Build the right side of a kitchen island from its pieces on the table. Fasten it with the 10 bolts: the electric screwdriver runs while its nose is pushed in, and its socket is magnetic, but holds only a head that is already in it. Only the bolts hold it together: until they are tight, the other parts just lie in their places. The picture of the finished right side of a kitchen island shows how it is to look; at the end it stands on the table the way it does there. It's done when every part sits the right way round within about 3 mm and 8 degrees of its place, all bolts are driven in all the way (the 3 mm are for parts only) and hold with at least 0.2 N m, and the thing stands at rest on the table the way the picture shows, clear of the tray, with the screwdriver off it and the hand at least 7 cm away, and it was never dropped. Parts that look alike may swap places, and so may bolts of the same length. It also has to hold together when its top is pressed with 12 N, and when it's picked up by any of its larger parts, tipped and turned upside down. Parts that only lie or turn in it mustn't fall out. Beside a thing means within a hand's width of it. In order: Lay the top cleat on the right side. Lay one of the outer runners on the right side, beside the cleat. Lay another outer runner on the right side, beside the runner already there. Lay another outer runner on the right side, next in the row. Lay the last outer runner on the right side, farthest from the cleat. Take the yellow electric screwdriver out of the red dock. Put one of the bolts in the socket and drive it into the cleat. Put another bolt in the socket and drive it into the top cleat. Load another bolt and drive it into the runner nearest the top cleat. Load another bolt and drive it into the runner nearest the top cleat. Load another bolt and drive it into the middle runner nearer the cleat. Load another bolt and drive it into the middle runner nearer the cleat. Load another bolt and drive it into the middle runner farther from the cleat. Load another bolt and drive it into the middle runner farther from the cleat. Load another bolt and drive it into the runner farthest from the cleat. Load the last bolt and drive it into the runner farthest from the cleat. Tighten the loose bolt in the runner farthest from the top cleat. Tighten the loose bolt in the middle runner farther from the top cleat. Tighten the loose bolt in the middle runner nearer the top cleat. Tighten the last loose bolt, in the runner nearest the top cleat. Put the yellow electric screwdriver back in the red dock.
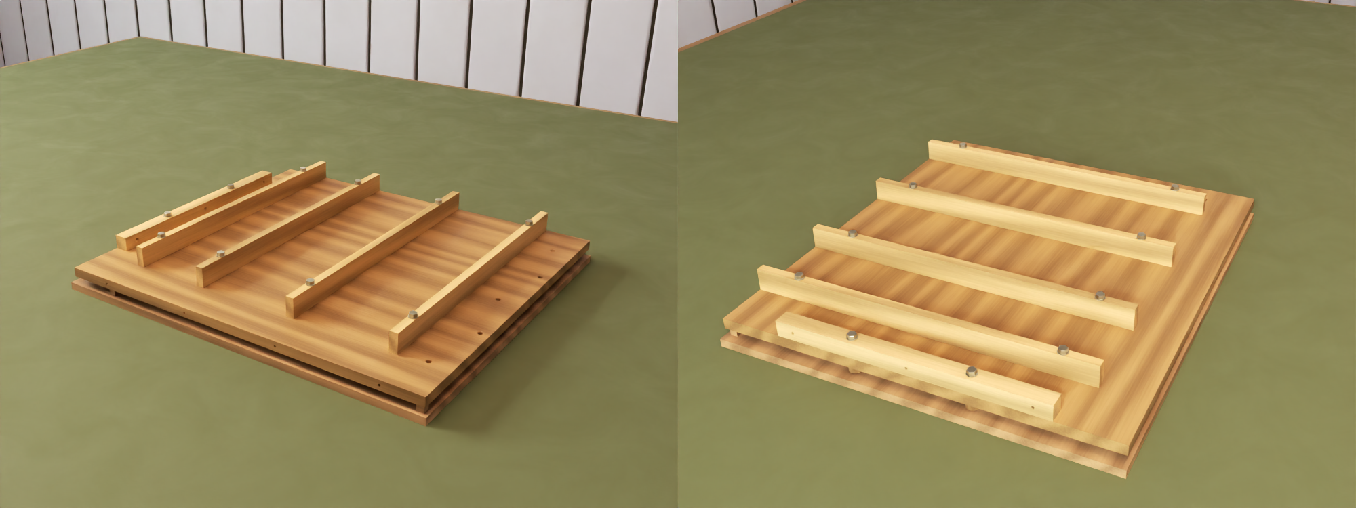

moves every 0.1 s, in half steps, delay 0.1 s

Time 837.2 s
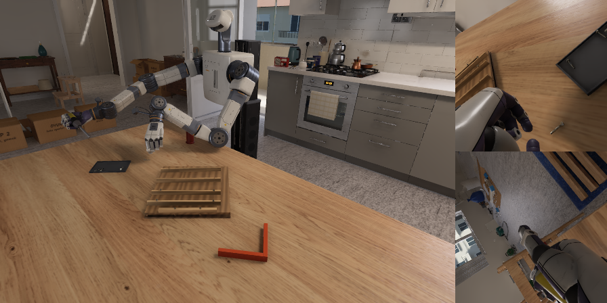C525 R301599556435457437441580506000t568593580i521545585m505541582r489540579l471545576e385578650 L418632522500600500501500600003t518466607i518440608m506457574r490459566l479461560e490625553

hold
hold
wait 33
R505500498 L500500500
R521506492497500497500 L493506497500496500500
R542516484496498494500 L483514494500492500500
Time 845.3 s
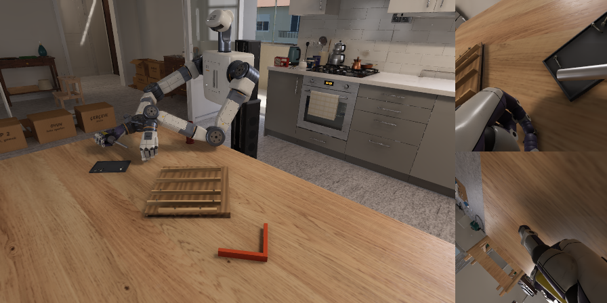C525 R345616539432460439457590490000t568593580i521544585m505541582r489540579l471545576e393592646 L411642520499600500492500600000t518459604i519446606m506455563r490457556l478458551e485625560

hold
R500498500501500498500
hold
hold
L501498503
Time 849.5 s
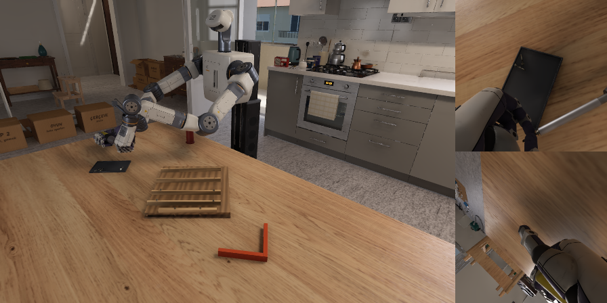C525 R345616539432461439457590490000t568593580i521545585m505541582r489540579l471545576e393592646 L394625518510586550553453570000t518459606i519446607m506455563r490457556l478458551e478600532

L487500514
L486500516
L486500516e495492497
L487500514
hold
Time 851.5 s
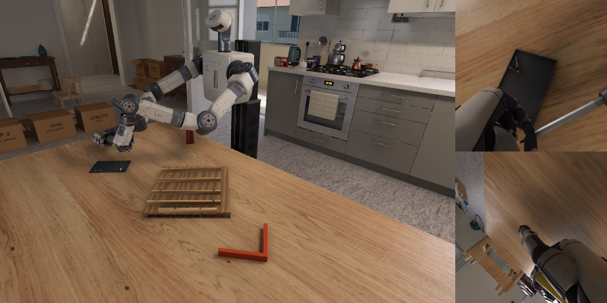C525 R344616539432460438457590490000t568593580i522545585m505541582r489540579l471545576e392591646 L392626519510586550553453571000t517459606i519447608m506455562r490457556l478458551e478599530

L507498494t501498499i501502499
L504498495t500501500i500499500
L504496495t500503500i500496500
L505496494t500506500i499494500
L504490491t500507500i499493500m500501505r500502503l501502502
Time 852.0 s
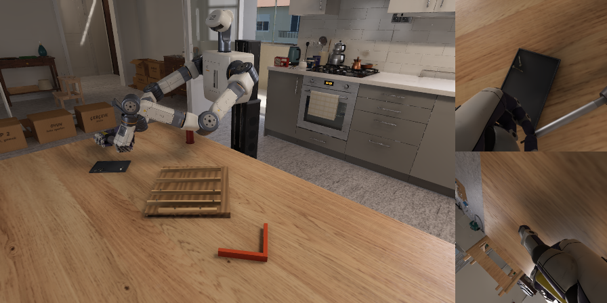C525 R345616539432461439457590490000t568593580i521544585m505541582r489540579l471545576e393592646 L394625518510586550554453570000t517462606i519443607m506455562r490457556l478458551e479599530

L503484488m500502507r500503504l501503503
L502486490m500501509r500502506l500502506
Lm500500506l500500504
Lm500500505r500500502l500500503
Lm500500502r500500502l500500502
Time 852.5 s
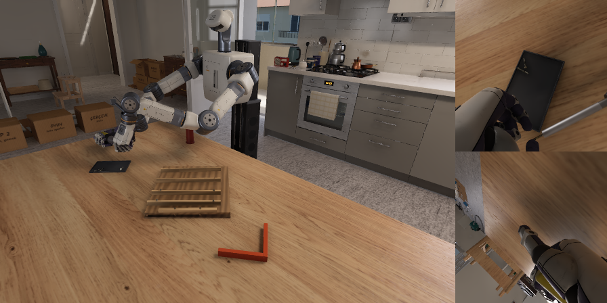C525 R345616539432461439457590490000t568593580i521544585m505541582r489540579l471545576e393592646 L394623516510586550554453570004t517467606i518438608m506457572r490459562l479460557e479597529

Lm500500502r500500502
Ll500500502
Lr500500502
Lr500500502
hold
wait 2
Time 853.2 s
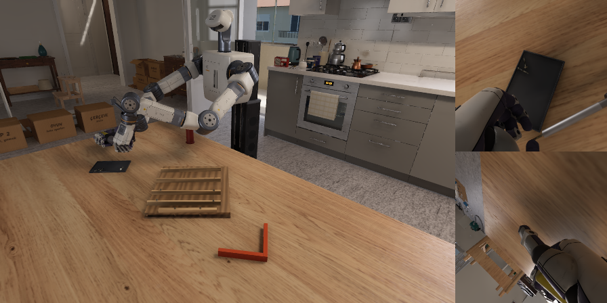C525 R345616539432461439457590490000t568593580i521544585m505541582r489540579l471545576e393592646 L394623516510586550553453570005t517467606i518438608m506457574r490460566l478461559e479597529

hold
hold
hold
hold
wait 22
L500498500
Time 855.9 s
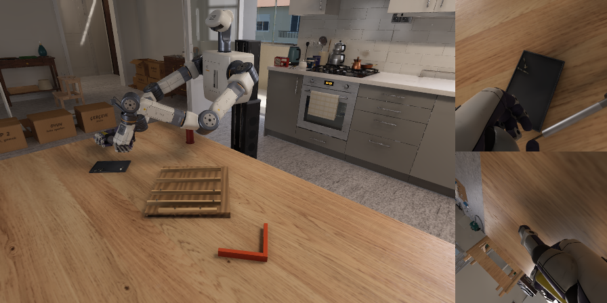C525 R345616539432461439457590490000t568593580i521544585m505541582r489540579l471545576e393592646 L394623516510586550553453570005t517467606i518438608m506457574r490460566l478461559e479597529

R507490494501496507500 L500490496
R517478486505492518500 L501482489499502502500
R531460477507486532500 L505480480492506503500
R538446471509482542500 L512484475484510506500
R544440467511480547500e492474488 L517494473476514509500i500501500
R545442464512480550500 L520506476471516511500
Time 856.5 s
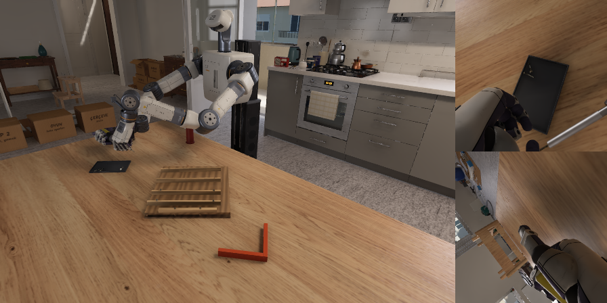C525 R352608534448450431439578489000t568593580i521544585m505541581r489540579l471545576e392589644 L395620512510590543558460571005t517467606i518438608m506457574r490460566l478461559e481597526

R545440464512478550500 L523514475469516510500
R544440463512478550500 L523514475466516511500
R541436464511478552500 L521514474468518512500
R541436464511478552500 L522512477468518512500
R543436465513480552500 L521510479473516510500
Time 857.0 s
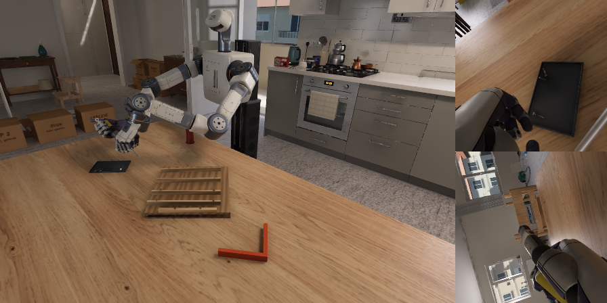C525 R364594525485443419414547482000t568593580i521544585m505541581r489540579l471545576e390581641 L400623505505598517570484569004t517467606i518439608m506457574r490460566l478461559e493602523

R544434463514480551500 L518510484477512507500
R544432461513478552500e493444481 L512508488481510507500
R543432460511478552500 L509504491487508505500
R544432463511478552500 L507502494492504503500
R545432464512480550500
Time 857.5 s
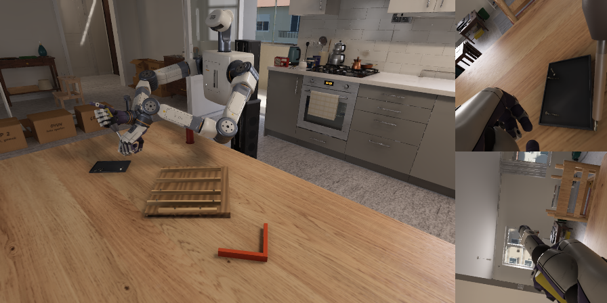C525 R376578515523453415405510469000t568593580i521544585m505541581r489540579l471545576e389569636 L403625501501600501577499564004t517467606i518439608m506457574r490460566l478461559e500604521

R543434465512480550500
R543438465513480548500 L499500502
R534448469510484540500
R525460479509488528500
R514478489506494516500
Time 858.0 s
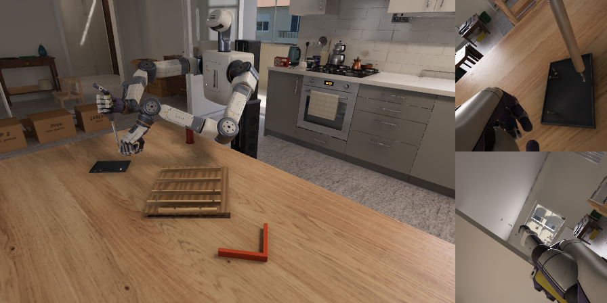C525 R386565507550474417414479454000t568593580i521544585m505541581r489540579l471545576e390557632 L403625500501600500577500564004t517467606i518439608m506457574r490460566l478461559e500604521

hold
R500498500501500503500
R500498500
hold
hold
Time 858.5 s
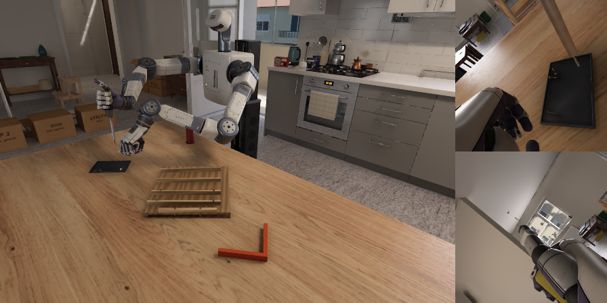C525 R387564506553478418416475452000t568593580i521544585m505541581r489540579l471545576e391555632 L403625500501600500577500564004t517467606i518439608m506457574r490460566l478461559e500604521

R500498500501500503500 B500501503
B499505514
B498512532
B497519547
B497522553
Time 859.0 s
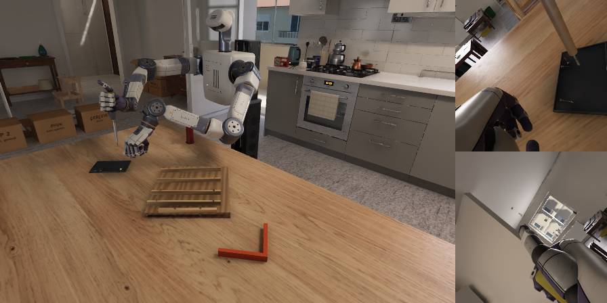C525 R400564495559478422420474446000t568593580i521544585m505541581r489540579l471545576e395555620 L417625490501600499572500570004t517467606i518439608m506457574r490460566l478461559e512604518

R506498496502500501500 B498520548
B499512532
B500506516
B500506516
B500512532
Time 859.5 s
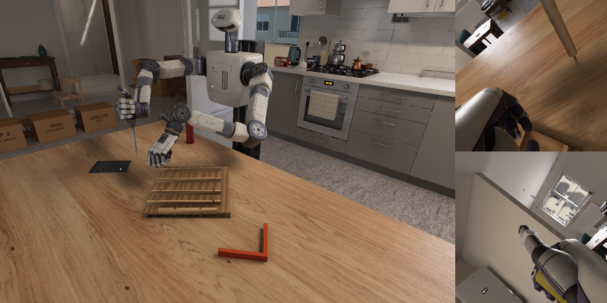C525 R421563479567478429426474438000t568593580i521544585m505541581r489540579l471545576e402555602 L439625476501600500564500577004t517467606i518439608m506457574r490460566l478461559e531604514

Rm500500494 B500519549
B501521553
B502519546
B501511528
hold
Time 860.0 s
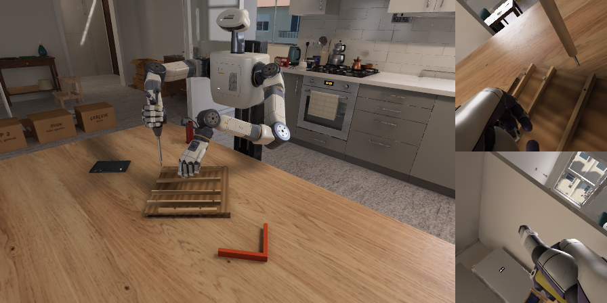C525 R455564459578479441437474426000t568594580i521544585m505541581r489539579l471545576e415555579 L472626459500600500551500586004t517467606i518439608m506457574r490460566l478461559e555604512

hold
hold
hold
hold
hold
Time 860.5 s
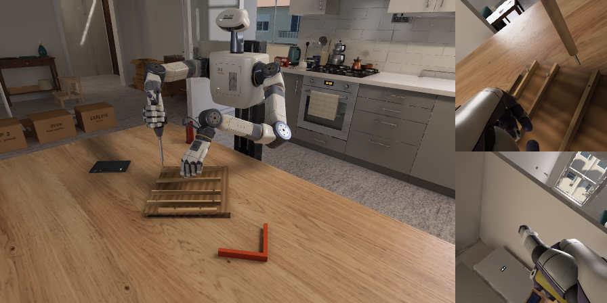C525 R454564460578479441437474427000t568594580i521544585m505541581r489539579l471545576e414555579 L471625460501600500551500586004t517467606i518439608m506457574r490460566l478461559e555604512

hold
hold
hold
hold
hold
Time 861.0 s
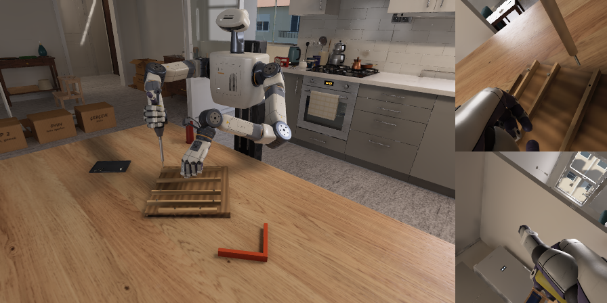C525 R454564460578479441437474427000t568594580i521544585m505541581r489539579l471545576e414555579 L471625460501600500551500586004t517467606i518439608m506457574r490460566l478461559e555604512

hold
R500502500 L500502500
R503520499 L503512499
R503536497 L505524498499500502500
R503542499 L505528498
R501532498 L504522500
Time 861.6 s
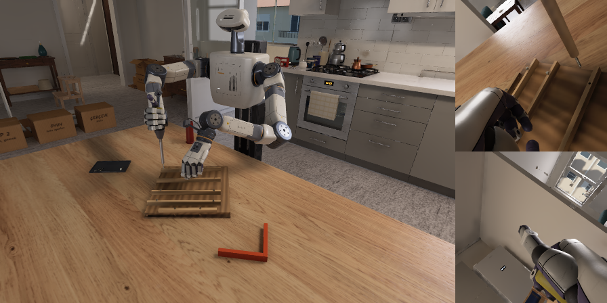C525 R454568460578479441437474427000t568594580i521544585m505541581r489539579l471545576e416559578 L471628459500600500551500586004t517467606i518439608m506457574r490460566l478461559e556606513

R502520501 L502510501
R501512503 L501504503
R501506503
R500506500
R501506498
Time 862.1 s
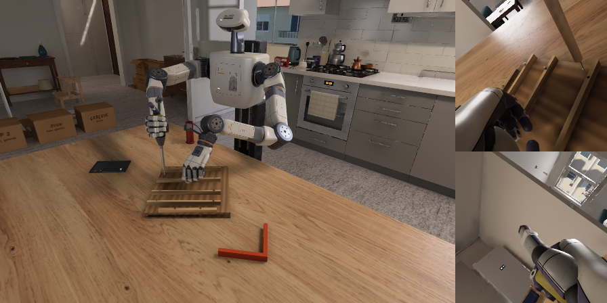C525 R454572460578479441437474427000t568594580i521544585m505541581r489539579l471545576e416561578 L472630459500600500551500586004t517467606i518439608m506457574r490460566l478461559e557606513

R500506500 L500500500
hold
hold
R500498500
hold
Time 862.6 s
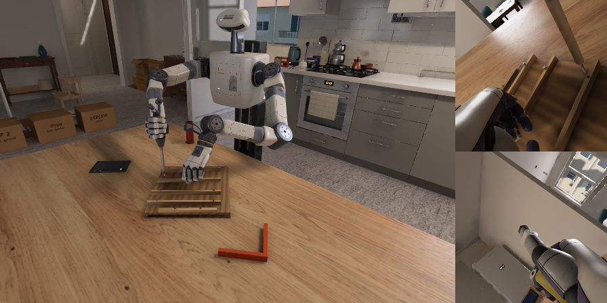C525 R454574460578479441437474427000t568594580i521544585m505541581r489539579l471545576e417562578 L471630459500600500551500586004t517467606i518439608m506457574r490460566l478461559e557606514

hold
hold
hold
hold
hold
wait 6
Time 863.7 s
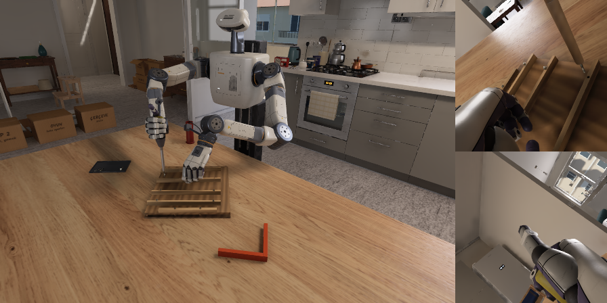C525 R454574459578479441437474427000t568594580i521544585m505541581r489539579l471545576e417562578 L471630459500600500551500586004t517467606i518439608m506457574r490460566l478461559e557606513

hold
hold
hold
hold
hold
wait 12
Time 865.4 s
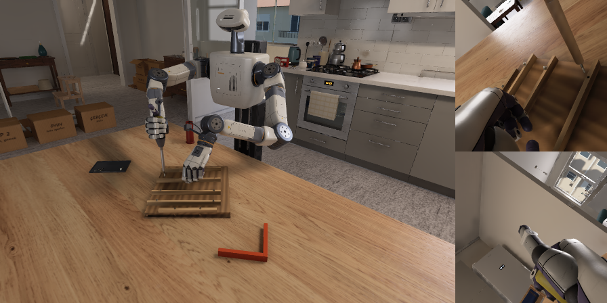C525 R454574459578479441437474427000t568594580i521544585m505541581r489539579l471545576e417562578 L471630459500600500551500586004t517467606i518439608m506457574r490460566l478461559e557606513

hold
R501500503
R501504503
R501506503
R501508503
R501506503
R502506501
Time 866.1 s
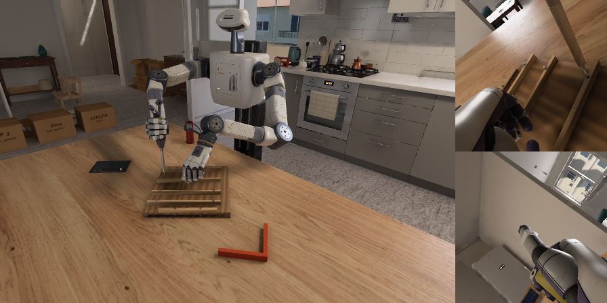C525 R454575460578479441437474427000t568594580i521544585m505541581r489539579l471545576e417563578 L471630459500600500551500586004t517467606i518439608m506457574r490460566l478461559e557606513

R500504500
R500506500
R500504500
R500506500
hold
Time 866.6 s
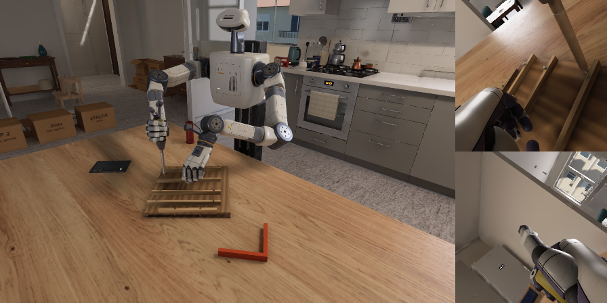C525 R454577460578479441437474427000t568594580i521544585m505541581r489539579l471545576e417564578 L471630459500600500551500586004t517467606i518439608m506457574r490460566l478461559e557606513

hold
hold
hold
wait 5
R502500501
R502502501
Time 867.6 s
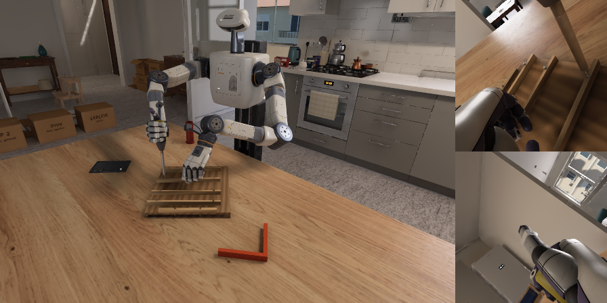C525 R454577460578479441437474427000t568594580i521544585m505541581r489539579l471545576e417564578 L471630459500600500551500586004t517467606i518439608m506457574r490460566l478461559e557606513

hold
R500502500
hold
hold
hold
